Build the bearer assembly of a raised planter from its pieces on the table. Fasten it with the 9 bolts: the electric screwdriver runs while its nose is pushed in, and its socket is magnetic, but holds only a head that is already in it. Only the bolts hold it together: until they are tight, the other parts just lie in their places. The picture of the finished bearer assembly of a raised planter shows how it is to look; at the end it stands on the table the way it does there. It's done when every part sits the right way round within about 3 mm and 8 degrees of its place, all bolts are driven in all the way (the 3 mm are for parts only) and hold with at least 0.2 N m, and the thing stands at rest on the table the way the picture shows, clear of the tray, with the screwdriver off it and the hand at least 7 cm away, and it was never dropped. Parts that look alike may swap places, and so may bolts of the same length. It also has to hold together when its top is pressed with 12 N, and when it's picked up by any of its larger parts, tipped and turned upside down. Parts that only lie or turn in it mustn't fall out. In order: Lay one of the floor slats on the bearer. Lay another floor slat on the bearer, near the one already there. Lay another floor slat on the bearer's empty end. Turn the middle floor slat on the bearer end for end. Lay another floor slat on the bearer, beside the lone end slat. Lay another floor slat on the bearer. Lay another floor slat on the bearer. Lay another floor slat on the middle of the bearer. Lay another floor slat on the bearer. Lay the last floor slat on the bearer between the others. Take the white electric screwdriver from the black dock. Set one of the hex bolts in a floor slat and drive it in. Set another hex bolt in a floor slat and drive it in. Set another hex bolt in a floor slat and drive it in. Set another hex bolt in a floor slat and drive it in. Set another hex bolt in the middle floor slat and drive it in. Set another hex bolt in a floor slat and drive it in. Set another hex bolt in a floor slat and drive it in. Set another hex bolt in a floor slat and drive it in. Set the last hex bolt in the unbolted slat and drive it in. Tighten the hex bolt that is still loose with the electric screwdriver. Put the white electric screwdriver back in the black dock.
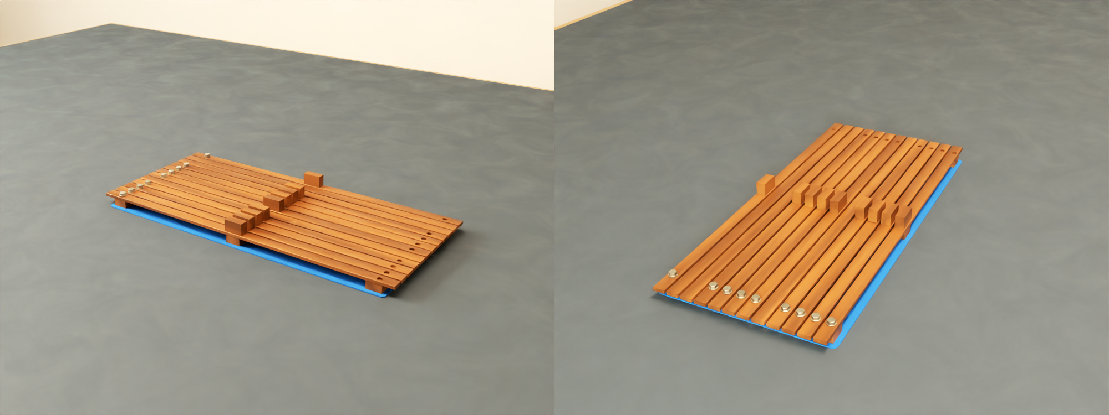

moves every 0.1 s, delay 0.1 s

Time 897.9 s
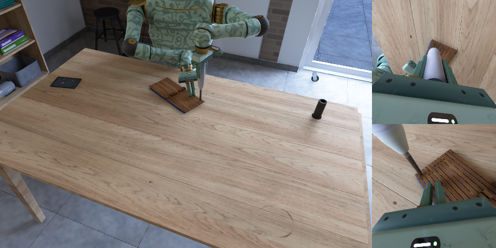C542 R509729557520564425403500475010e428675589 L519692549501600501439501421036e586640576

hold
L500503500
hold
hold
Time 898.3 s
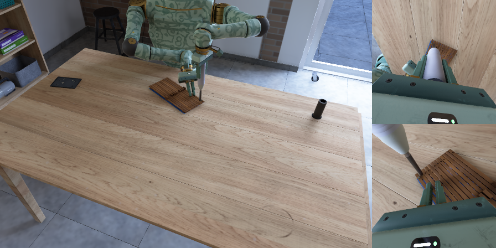C542 R509729557520564425403500475010e428675589 L519692549501600501439501421036e586641576

hold
hold
hold
L500503501
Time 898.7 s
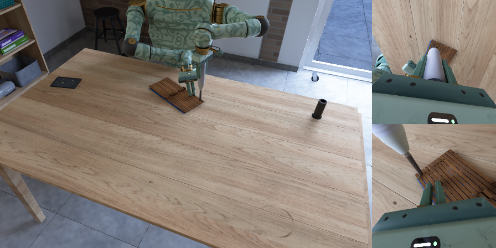C542 R509729557520564425403500475010e428675589 L519692549501600501439501421036e586640576

hold
hold
hold
hold
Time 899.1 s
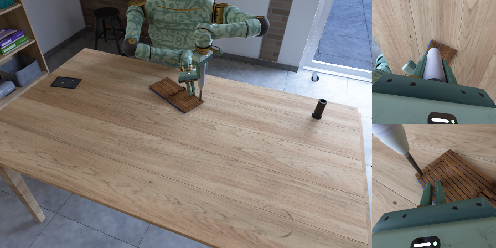C542 R509729557520564425403500475010e428675589 L519692549501600500439501421036e586641576

L500504500
hold
L500499500
hold
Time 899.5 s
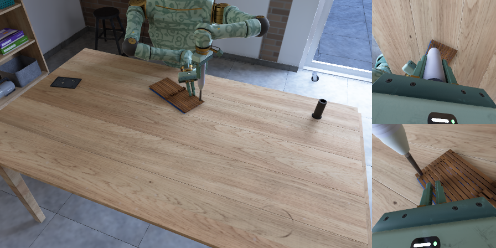C542 R509730557520564425403500475010e428675589 L519691549501600501439501421036e586640576

hold
hold
hold
hold
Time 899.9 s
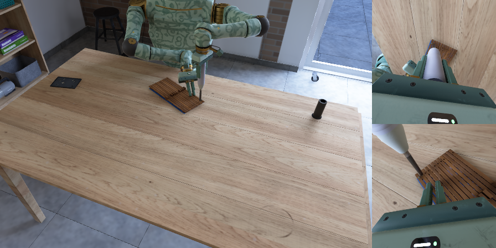C542 R509729557520564425403500475010e428675589 L519691549500600501439501421036e586640576

hold
hold
hold
hold
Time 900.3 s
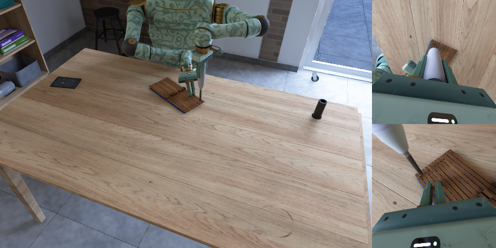C542 R509729557520564425403500475010e428675589 L519691549500600501439501421036e586640576

hold
hold
hold
hold
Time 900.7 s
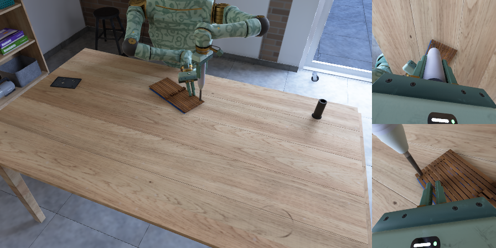C542 R509729557520564425403500475010e428675589 L519691549500600501439501421036e586640576

hold
hold
hold
hold
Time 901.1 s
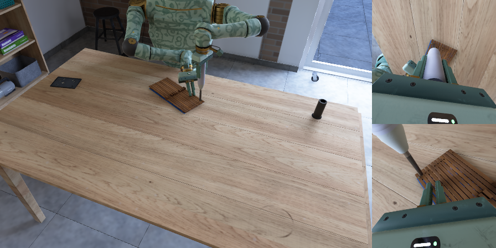C542 R509729557520564425403500475010e428675589 L519691549500600501439501421036e586640576

hold
hold
hold
hold
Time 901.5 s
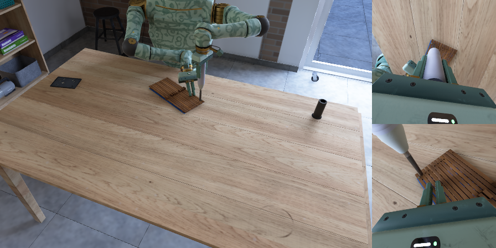C542 R509729557520564425403500475010e428675589 L519691549501600501439501421036e586640576

hold
L500501501
L500499501
L500498501
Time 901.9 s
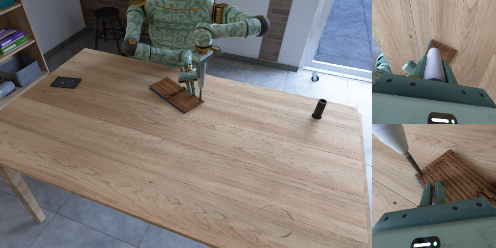C542 R509730557520564425403500475010e428675589 L520691549501600500439501421036e586640576

hold
L499499501
hold
hold
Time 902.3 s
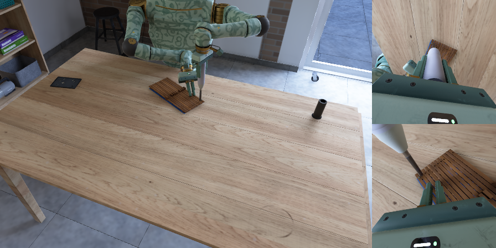C542 R509730557520564425403500475010e428675589 L519691549500600500439501421036e586640576

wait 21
L500499501
hold
L500500501
L500501501
hold
hold
L500501501
hold
L500502500
hold
hold
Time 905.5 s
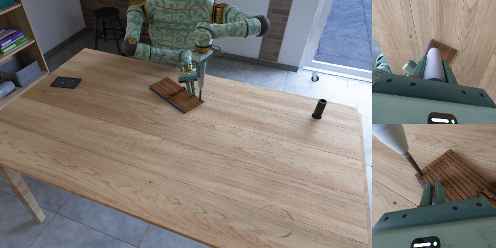C542 R509730557520564425403500475010e428675589 L519691549500600500439501421036e586640576

hold
hold
hold
L500502501
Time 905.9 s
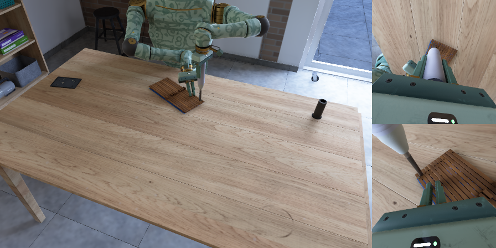C542 R509730557520564425403500475010e428675589 L519691549500600500439501421036e586640576

hold
hold
hold
hold
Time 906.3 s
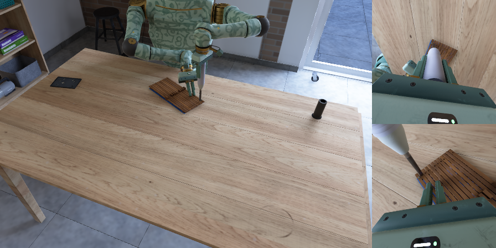C542 R509730557520564425403500475010e428675589 L519692549500600500439500421036e586640576

hold
L500502501
hold
L500502500
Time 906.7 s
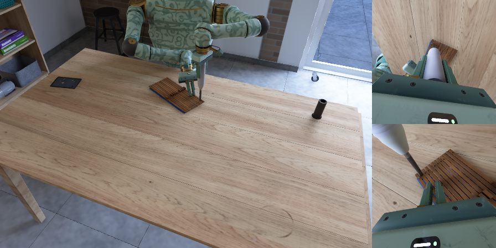C542 R509730557520564425403500475010e428675589 L519692549500600500439500421036e586640576

L500502500
hold
L500502501
hold
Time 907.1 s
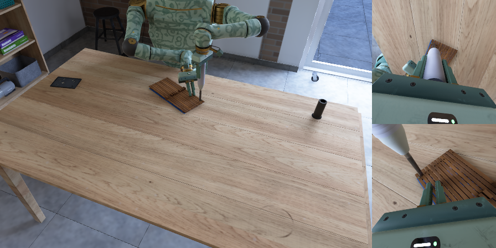C542 R509730557520564425403500475010e428675589 L519692549500600500439501421036e586641576

hold
hold
L500502500
hold
